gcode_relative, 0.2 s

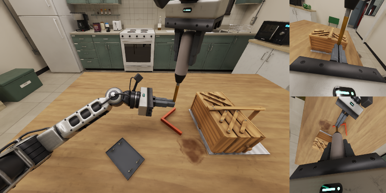R 423 -103 388, 9 -9 -99, 71 71 0, 35. L 421 -91 219, 0 -99 -12, -100 0 0, 2. Base. Camera 126 2 486, 78 2 -62, 2 -100 0

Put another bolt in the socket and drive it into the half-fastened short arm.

T1 G91 G1 X0.0 Y0.0 Z0.0 A0.0 B0.0 C0.0 S25.8
T2 G91 G1 X0.1 Y-0.1 Z-1.4 A0.0 B0.0 C0.0 S0.4
